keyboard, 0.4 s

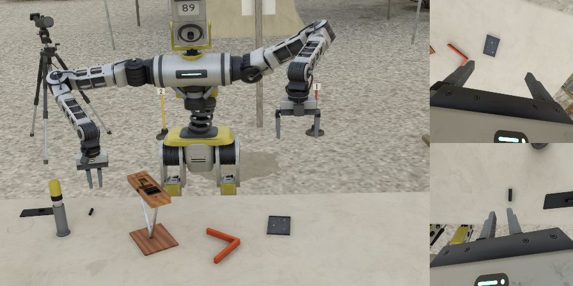R -477 808 1635, 0 100 0, -98 0 -20, 24. L 242 589 1499, 0 100 0, 100 0 -6, 110. Base. Camera 922, -2 38 93, 100 4 0

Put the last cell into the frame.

R> a24 f50 s10 e9
